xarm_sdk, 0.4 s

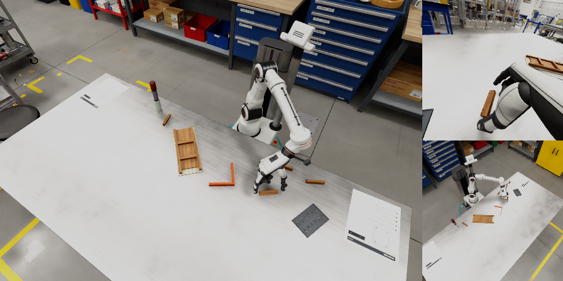R 553 317 801, 32 24 -92, 60 -80 0, 79, tips 22 -2 176, 21 135 178, 9 61 105, -14 57 93, -30 56 84. Base. Camera 1155 350 1847, -53 -32 -78, -52 86 0
arm.set_servo_cartesian([553.1, 316.5, 800.7, 180.0, -23.4, 37.0])
arm.set_gripper_position(493)
arm.move_thumb(21.6, -2.2, 176.4)
arm.move_index(21.2, 134.8, 177.9)
arm.move_middle(8.9, 61.5, 105.4)
arm.move_ring(-14.1, 57.2, 93.4)
arm.move_little(-29.6, 55.6, 84.4)
base.move(0.0, 0.0, 0.0)

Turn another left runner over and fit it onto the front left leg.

arm.set_servo_cartesian([553.2, 315.7, 782.1, 180.0, -23.4, 37.0])
arm.set_gripper_position(495)
arm.move_thumb(21.2, -1.8, 176.5)
arm.move_index(21.1, 135.6, 177.8)
arm.move_middle(8.8, 61.5, 105.5)
arm.move_ring(-14.1, 57.2, 93.5)
arm.move_little(-29.5, 55.6, 84.5)
base.move(0.0, 0.2, 0.0)
